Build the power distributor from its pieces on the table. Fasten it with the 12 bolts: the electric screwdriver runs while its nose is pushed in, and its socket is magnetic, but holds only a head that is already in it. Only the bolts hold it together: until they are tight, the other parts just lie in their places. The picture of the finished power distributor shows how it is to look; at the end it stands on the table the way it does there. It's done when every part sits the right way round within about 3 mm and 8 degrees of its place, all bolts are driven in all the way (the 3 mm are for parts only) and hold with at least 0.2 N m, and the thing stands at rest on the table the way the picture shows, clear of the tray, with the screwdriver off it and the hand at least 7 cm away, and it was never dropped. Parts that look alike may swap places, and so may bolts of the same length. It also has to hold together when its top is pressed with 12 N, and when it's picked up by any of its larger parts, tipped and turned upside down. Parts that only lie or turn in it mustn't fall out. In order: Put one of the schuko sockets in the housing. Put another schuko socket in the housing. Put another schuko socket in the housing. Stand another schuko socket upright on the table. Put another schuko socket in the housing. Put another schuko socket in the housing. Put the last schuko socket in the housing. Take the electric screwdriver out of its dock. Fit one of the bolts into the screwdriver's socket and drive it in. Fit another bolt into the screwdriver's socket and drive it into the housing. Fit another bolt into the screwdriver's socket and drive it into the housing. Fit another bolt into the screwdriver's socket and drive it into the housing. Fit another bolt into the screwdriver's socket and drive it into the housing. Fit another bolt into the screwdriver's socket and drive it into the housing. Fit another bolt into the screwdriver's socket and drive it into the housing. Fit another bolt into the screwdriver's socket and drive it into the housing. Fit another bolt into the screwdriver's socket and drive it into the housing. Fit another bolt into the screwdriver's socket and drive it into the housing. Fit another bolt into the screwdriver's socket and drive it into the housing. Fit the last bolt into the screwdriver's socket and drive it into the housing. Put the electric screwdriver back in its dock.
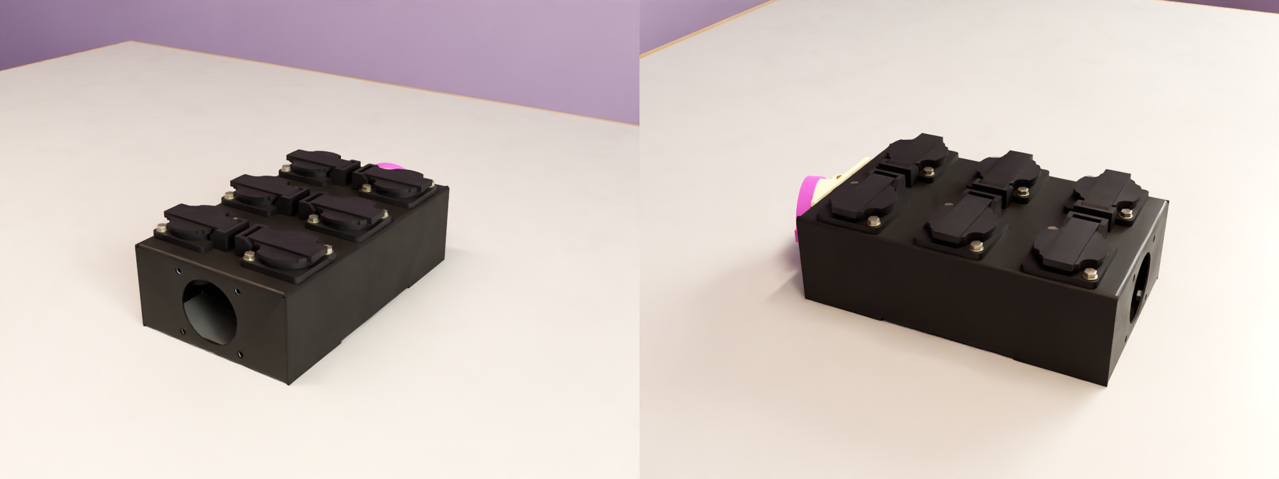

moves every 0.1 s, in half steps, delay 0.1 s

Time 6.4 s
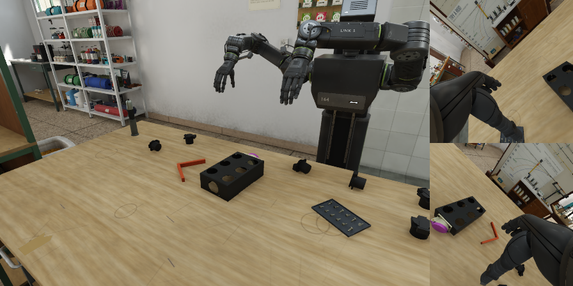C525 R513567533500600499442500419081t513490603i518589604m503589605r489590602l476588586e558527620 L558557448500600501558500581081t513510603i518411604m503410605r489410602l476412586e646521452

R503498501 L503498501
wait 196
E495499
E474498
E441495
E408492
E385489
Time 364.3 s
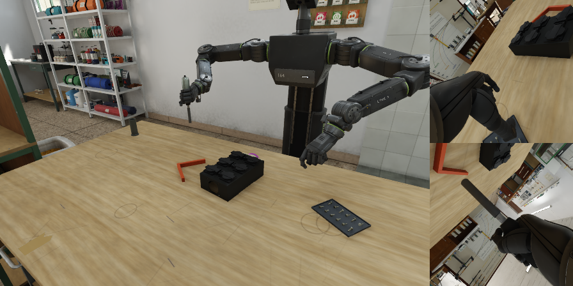C525 R463576522411512457545510411000t531555586i516527563m505526563r493523561l482522560e489540631 L582617428500600501591500541030t513490592i513433592m505463562r492466555l482467550e668547464

R624496435503476490500 L563550393498482501500t501490498i501510499
R622496437503476490500e477504432 L563550393500480500500t501488499i501512500
R622496437506474491500t497507496 L564550392499480498500i500505500
R619496436506474491500 L559544399497482500500i501505500
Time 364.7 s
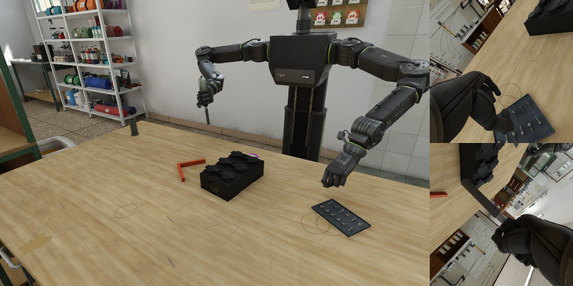C525 R484576510418516445557509418000t531555586i516528563m505526563r493523561l482522560e486542620 L592626410500600502586500550011t514477590i514445592m505463562r492466555l482467550e665552464

R618496437506476491500l500511477 L548536414497486500500t501496500i501504500e456534498
R619496439504476492500i501509481 L533526441497490500500t500505500i501504499
R619494439504476492500 L517514470497494500500t500500499i501508497m500500498r500500498l500500498
R622494439507474492500r499513479e496500394 L507504490t501494497i502511495m501500497
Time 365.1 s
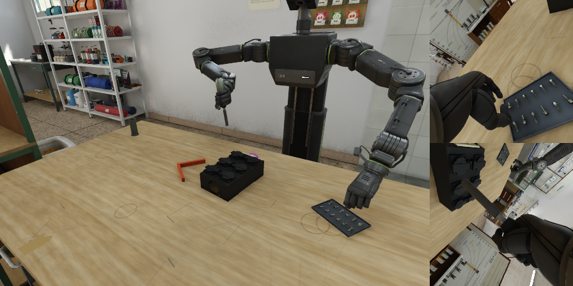C525 R502576500426521436567509426000t530555586i516528563m504526563r493523561l483522560e483543605 L598631398500600501583500556008t514477590i515449591m505463562r492466555l482467550e659557464

R621494438507474492500 Lt501490496i502510495r500500497
R621496438507474492500e509494384 Lt501491496i501506497m500500497l501500498
R616500439507476492500t498507495 Lt500502502i498491504m500500503r500500502l500500502
R611510442507476492500 Li498490505r500500502l500500502
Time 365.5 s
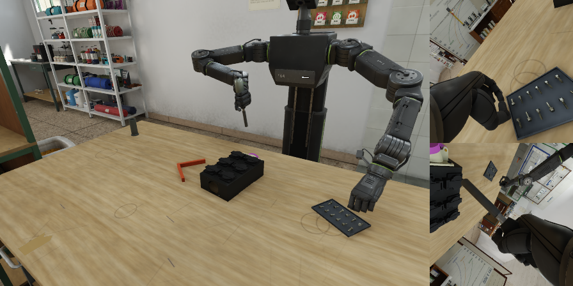C525 R522576488437526427577509437000t530555586i516528563m504526563r493523560l483522560e484543586 L599631397500600500583500556000t515468587i517458587m505463558r492466553l483467548e659557464

R604528445505478494500
R595550450505480494500e535532409 Li499497501r500500501
R584574455505482494500
R576592461505484496500
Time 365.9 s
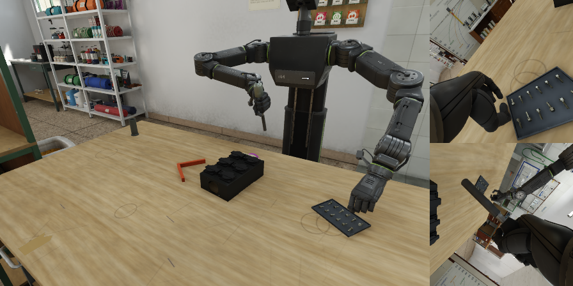C525 R540582478447531421584508447000t530555585i516528563m504526563r493523560l483522560e489548570 L599631397500600500583500556004t515473590i515449592m506463562r492466555l482467550e659557464

R571604465505484496500
R568608467505486496500i502509481l499510477
R566610468505486496500e555574457
R561608472505486496500
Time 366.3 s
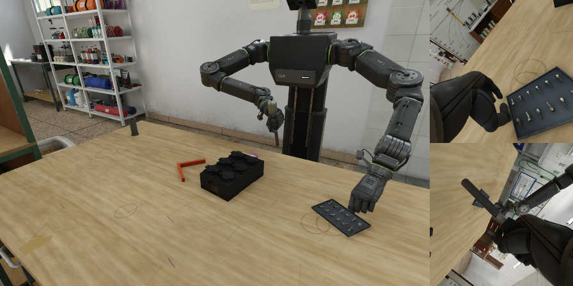C525 R554602470455534417589508455000t531555585i516527563m504526563r493522560l483522559e497561561 L599631397500600500583500556004t515473590i515449592m506463562r492466555l482467550e659557464

R553600481t498506496
R538588494503492498500
R525572507e528548501
R512552513
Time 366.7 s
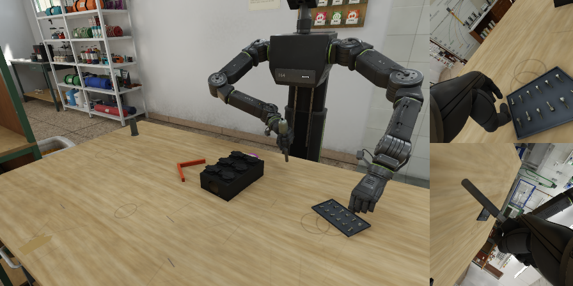C525 R561616467459535416591508459000t531555585i516527563m504526563r493522560l482522559e505571559 L599631397500600500583500556004t515473590i515449592m506463562r492466555l482467550e659557464

R507530512i501509481
hold
hold
hold
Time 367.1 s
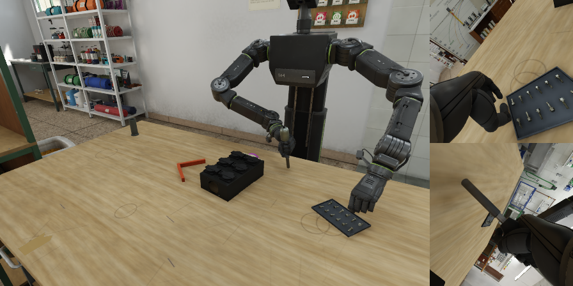C525 R562621469460536416591508460000t531555585i516527563m504526563r493522560l482522559e506574560 L599631397500600500583500556004t515473590i515449592m506463562r492466555l482467550e659557464

hold
Rt498506497m500512482
hold
hold
hold
hold
hold
Rl499511478
Rt497506496
hold
hold
hold
Rr498513480l500511478
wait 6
Rl499511478
Rm499512483
hold
hold
hold
Rl499511479
Rr499514480
hold
hold
hold
hold
hold
Rt498505497
hold
hold
hold
Rm500512483
hold
R498500504
R496502505
R495504506r498514481
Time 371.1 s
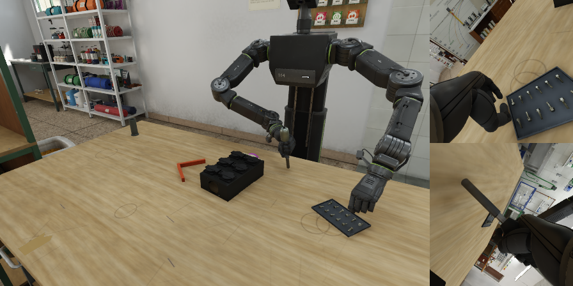C525 R562621469460536416591508460000t531555585i516527563m505526563r493522560l483522560e506574560 L599631397500600500583500556004t515473590i515449592m506463562r492466555l482467550e659557464

R496504505
R499504506
R501504504
R502504503
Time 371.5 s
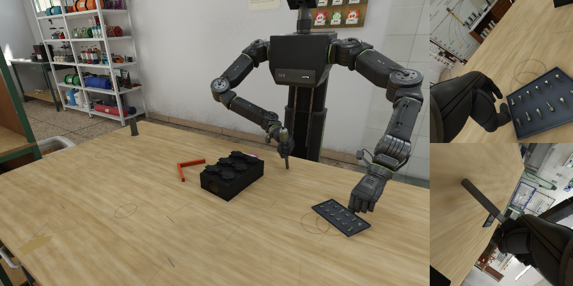C525 R562622469460536416591508460000t531555585i516527563m505526563r493523560l483522560e506575560 L599631397500600500583500556004t515473590i515449592m506463562r492466555l482467550e659557464

hold
R501502502
hold
R501502502m500512482
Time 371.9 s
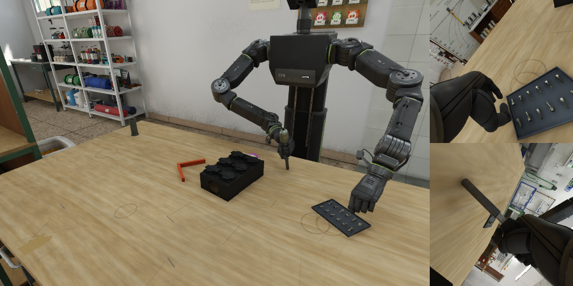C525 R562623469460536416591508460000t531555585i516527563m505526563r493523560l483522560e507576560 L599631397500600500583500556004t515473590i515449592m506463562r492466555l482467550e659557464

R500498503l498510479
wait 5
Rl499511479
hold
Rl500511479
hold
hold
R502498503
